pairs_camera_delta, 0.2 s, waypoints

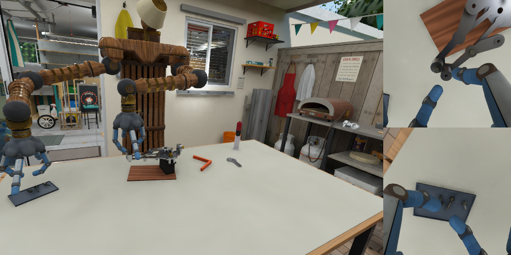R -690 206 809, -7 96 28, 91 -5 40, 27, tips 0 -27 163, 146 0 157, 0 19 163, -146 0 157. L -294 99 902, -5 96 28, 87 -10 49, 31, tips 0 25 179, 146 0 158, 0 -25 179, -146 0 158. Base. Camera 540, 7 -96 -27

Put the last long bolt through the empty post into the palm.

R: position x=-1 y=+15 z=+0 rotation rx=-0.4 ry=+0.0 rz=+0.1 grip=-5 thumb thumb_x=+0 thumb_y=+4 thumb_z=+0 index index_x=+0 index_y=+0 index_z=+1 middle middle_x=+0 middle_y=-1 middle_z=+0 ring ring_x=+0 ring_y=+0 ring_z=+1 | L: position x=+0 y=+0 z=+0 thumb thumb_x=+0 thumb_y=+0 thumb_z=+0 index index_x=+0 index_y=+0 index_z=+0 middle middle_x=+0 middle_y=+1 middle_z=-1 ring ring_x=+0 ring_y=+0 ring_z=+0 | base forward=+0 left=-1 turn_left=+0.0
